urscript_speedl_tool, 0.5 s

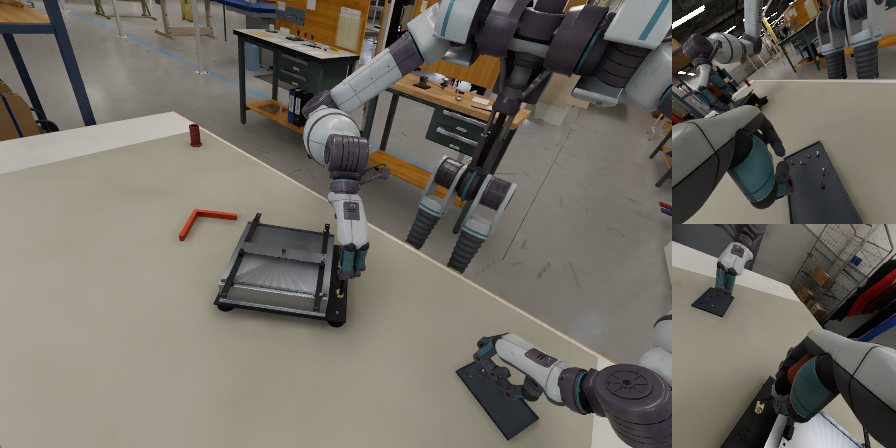R 102 515 522, 0 100 -1, 12 -1 -99, 22, tips 20 34 153, 34 78 154, 8 74 154. L 414 595 327, -9 99 13, 53 16 -83, 1, tips 24 -43 133, 27 -75 135, 8 -54 93. Base. Camera 652, 9 60 79, 99 -15 0

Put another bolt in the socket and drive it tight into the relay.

speedl(in_tool([0.005, -0.002, 0.002, 0.00, 0.00, 0.00]), a=5) # right
rq_move(240) # right
set_thumb([0.000, 0.000, 0.000]) # right
set_index([0.000, 0.000, 0.000]) # right
set_middle([0.000, 0.000, 0.000]) # right
speedl(in_tool([0.000, 0.000, 0.000, 0.00, 0.00, 0.00]), a=5) # left
rq_move(252) # left
set_thumb([0.000, 0.000, 0.000]) # left
set_index([0.000, 0.000, 0.000]) # left
set_middle([0.000, 0.000, 0.000]) # left
set_base([0.000, 0.000, 0.000])
